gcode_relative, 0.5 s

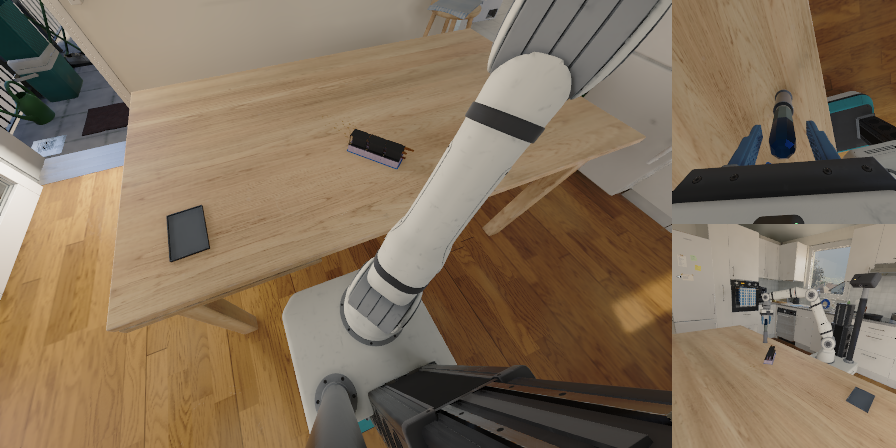R 341 -474 948, 0 -1 -100, -98 19 0, 58. Base. Camera -13 126 1305, 48 -18 -86, -35 -94 0

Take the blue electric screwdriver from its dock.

G91 G1 X1.1 Y-0.5 Z-7.5
